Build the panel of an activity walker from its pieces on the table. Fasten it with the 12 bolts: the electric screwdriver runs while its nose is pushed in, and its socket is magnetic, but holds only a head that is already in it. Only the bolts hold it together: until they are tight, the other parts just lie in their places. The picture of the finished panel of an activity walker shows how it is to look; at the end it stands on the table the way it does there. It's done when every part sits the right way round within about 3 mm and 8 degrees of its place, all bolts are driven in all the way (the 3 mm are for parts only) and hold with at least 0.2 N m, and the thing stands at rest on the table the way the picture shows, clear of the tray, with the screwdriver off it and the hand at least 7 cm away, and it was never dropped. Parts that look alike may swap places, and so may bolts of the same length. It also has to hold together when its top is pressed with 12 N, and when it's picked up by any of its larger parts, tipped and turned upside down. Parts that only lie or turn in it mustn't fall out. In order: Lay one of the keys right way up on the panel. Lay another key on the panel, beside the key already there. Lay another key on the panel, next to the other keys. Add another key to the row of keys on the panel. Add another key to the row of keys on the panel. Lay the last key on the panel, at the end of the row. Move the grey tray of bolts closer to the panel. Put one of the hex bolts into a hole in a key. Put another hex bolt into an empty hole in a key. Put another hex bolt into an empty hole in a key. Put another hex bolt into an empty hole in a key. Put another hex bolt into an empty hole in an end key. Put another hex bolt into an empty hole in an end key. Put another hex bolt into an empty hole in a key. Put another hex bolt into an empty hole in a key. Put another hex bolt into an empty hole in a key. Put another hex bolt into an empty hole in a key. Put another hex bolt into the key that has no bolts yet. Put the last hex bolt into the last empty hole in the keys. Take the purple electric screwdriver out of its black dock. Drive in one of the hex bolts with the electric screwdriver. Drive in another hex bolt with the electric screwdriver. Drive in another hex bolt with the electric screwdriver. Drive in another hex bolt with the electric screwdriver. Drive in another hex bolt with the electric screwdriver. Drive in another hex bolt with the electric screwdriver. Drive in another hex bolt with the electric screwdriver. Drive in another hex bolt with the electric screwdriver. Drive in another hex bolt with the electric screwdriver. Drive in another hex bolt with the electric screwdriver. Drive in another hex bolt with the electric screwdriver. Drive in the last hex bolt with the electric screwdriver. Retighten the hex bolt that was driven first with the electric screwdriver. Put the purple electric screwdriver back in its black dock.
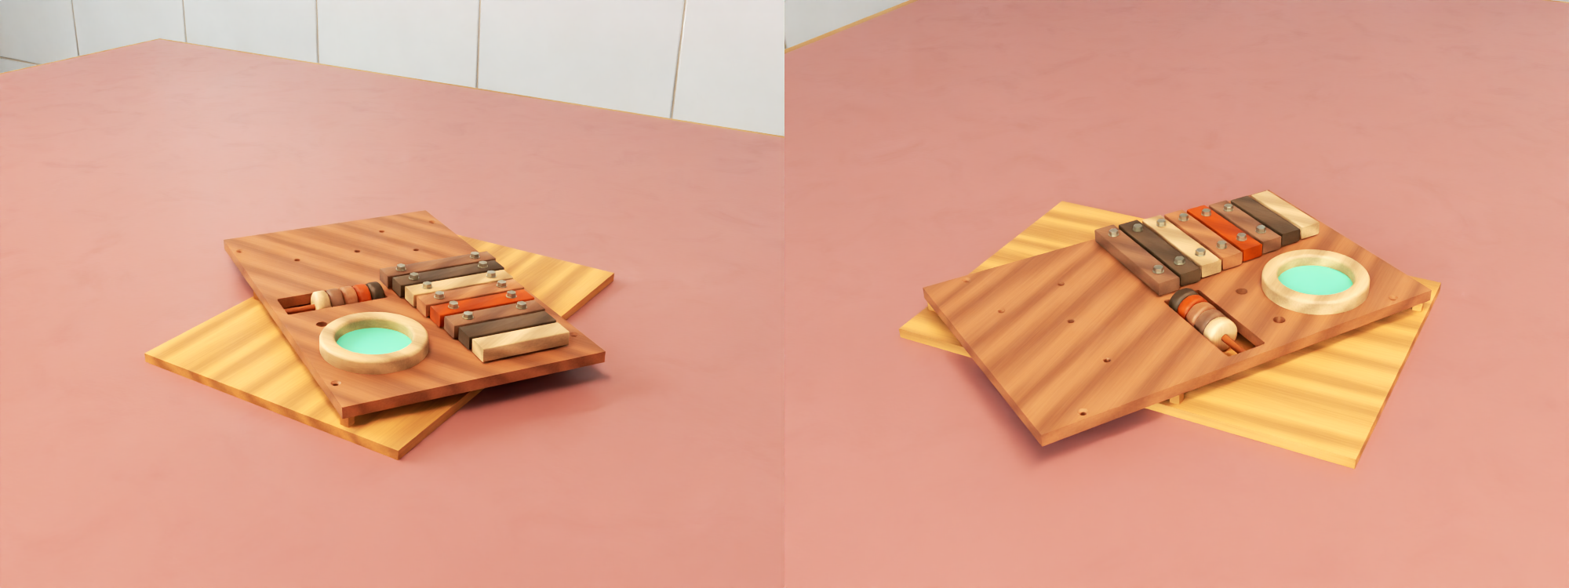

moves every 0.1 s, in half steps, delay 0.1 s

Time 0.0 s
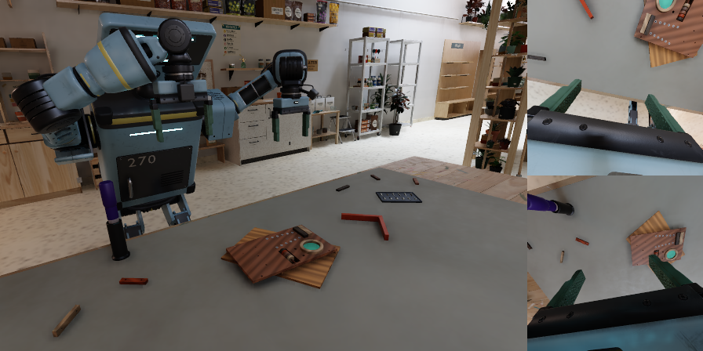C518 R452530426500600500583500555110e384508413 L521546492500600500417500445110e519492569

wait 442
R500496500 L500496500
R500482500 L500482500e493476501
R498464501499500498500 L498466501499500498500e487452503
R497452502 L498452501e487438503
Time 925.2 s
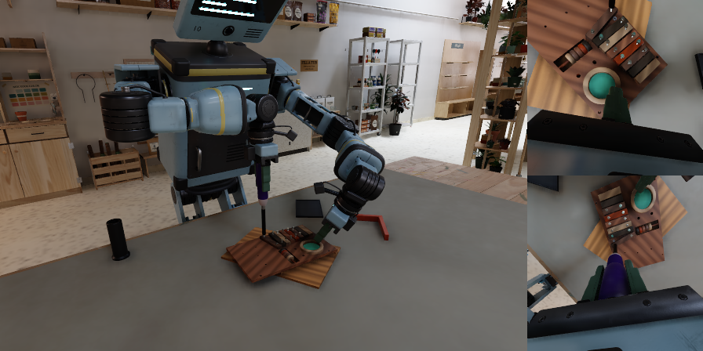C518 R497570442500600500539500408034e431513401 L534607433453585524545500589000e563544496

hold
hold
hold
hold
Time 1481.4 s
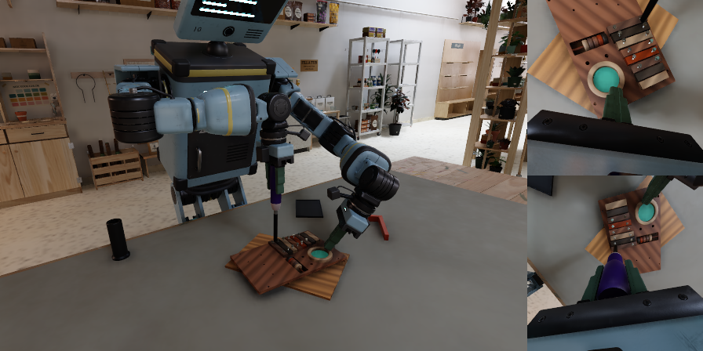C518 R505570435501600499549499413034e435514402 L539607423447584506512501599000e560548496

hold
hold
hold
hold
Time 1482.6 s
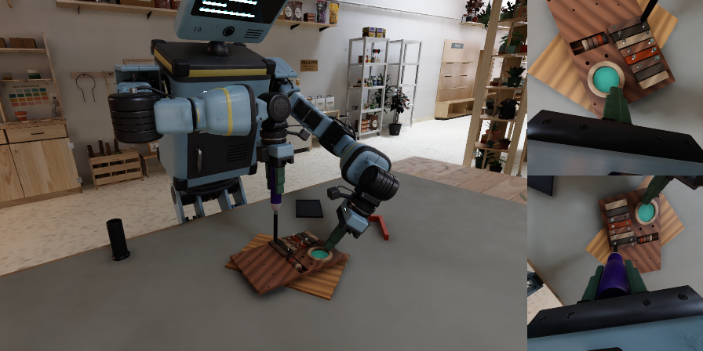C518 R505570435501600499549499413034e435514402 L539607423447584506512501599000e560548496

hold
hold
hold
hold
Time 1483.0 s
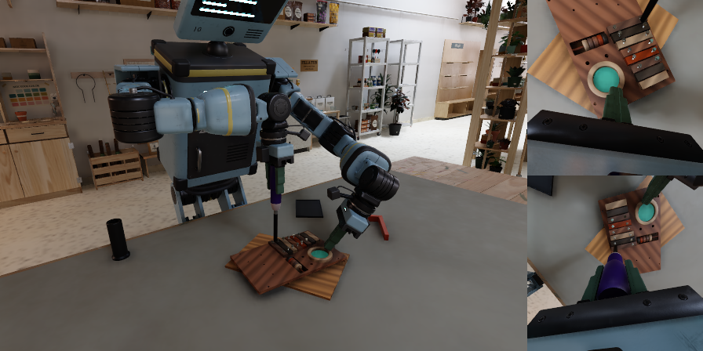C518 R505570435501600499549499413034e435514402 L539607423447584506512501599000e560548496

R502500499
R502498499
R502496499
hold
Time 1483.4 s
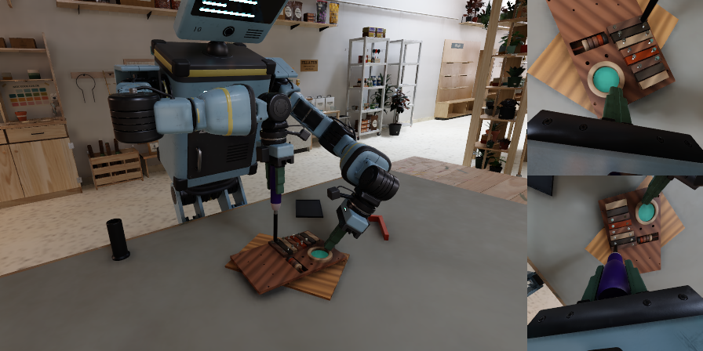C518 R505570435501600500549499413034e435514402 L539607423447584506512501599000e560548496

hold
R502500499
R502502499
R502504499
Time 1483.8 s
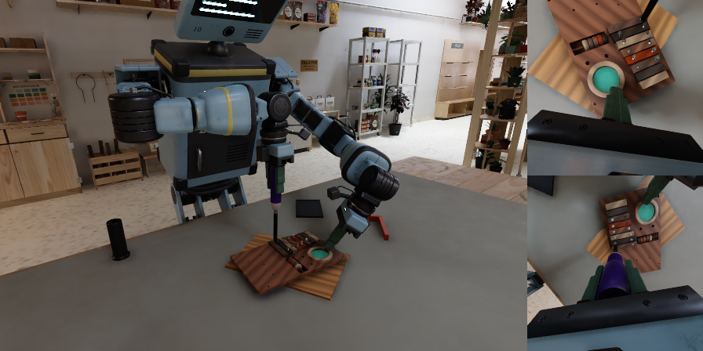C518 R505569435501600500549499413034e435514402 L539607423447584506512501599000e560548496

hold
hold
hold
hold
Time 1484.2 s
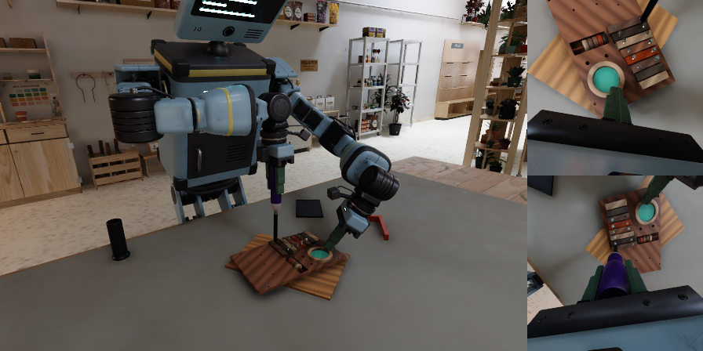C518 R505570435501600499549499413034e435514402 L539607423447584506512501599000e560548496

hold
hold
hold
hold
